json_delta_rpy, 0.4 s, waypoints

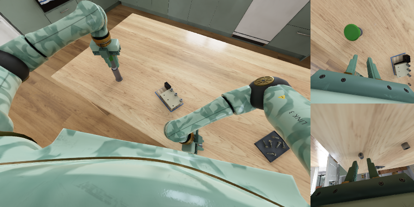R 234 -189 37, -2 -71 -70, 100 -3 0, 28. L 510 301 191, 0 0 -100, 19 -98 0, 29. Base. Camera 126 12 601, 45 9 -89, 19 -98 0

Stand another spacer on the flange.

{"right": {"position": {"x": 0.1, "y": -0.1, "z": -1.7}, "rotation": {"roll": 0.2, "pitch": 0.0, "yaw": -0.1}}, "left": {"position": {"x": -0.2, "y": 0.1, "z": 0.2}}, "base": {"forward": 0.0, "left": 0.1, "turn_left": 0.0}}
